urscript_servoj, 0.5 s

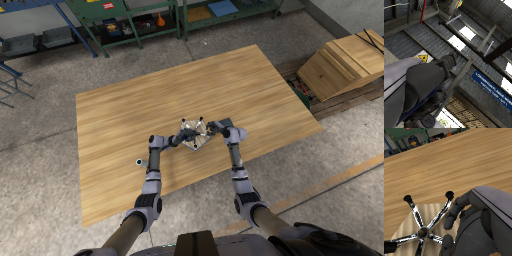R joints 2 0 93 35 -64 23, 486 -137 99, -8 74 -67, 95 -14 -26, 0, tips 15 35 108, 22 57 109, 5 43 71, -11 40 64, -27 37 58. L joints 10 -7 70 123 -98 -31, 366 -38 306, -61 -72 33, -70 30 -65, 0, tips 66 -94 79, 21 -40 73, 5 -39 72, -11 -36 70, -28 -44 73. Torso joints 563. Base. Camera 215 -7 890, 36 -4 -93, -12 -99 0
servoj([0.0416, 0.0026, 1.6249, 0.6023, -1.1151, 0.4024]) # right
rq_move(255) # right
set_thumb([0.015, 0.035, 0.108]) # right
set_index([0.022, 0.057, 0.109]) # right
set_middle([0.005, 0.043, 0.071]) # right
set_ring([-0.011, 0.040, 0.064]) # right
set_little([-0.027, 0.037, 0.058]) # right
servoj([0.1746, -0.1254, 1.2176, 2.1434, -1.7174, -0.5391]) # left
rq_move(255) # left
set_thumb([0.066, -0.094, 0.079]) # left
set_index([0.021, -0.040, 0.073]) # left
set_middle([0.005, -0.039, 0.072]) # left
set_ring([-0.011, -0.036, 0.070]) # left
set_little([-0.028, -0.044, 0.073]) # left
set_torso([0.563])
set_base([0.000, 0.000, 0.0000])

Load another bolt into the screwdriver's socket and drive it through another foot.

servoj([0.0809, -0.0602, 1.5606, 0.1453, -1.0727, 0.6215]) # right
rq_move(251) # right
set_thumb([0.015, 0.034, 0.108]) # right
set_index([0.022, 0.058, 0.109]) # right
set_middle([0.005, 0.043, 0.074]) # right
set_ring([-0.012, 0.040, 0.066]) # right
set_little([-0.027, 0.037, 0.060]) # right
servoj([0.1760, -0.1256, 1.2190, 2.1417, -1.7189, -0.5409]) # left
set_thumb([0.064, -0.095, 0.079]) # left
set_index([0.021, -0.042, 0.070]) # left
set_middle([0.005, -0.041, 0.067]) # left
set_ring([-0.011, -0.038, 0.066]) # left
set_little([-0.028, -0.044, 0.071]) # left
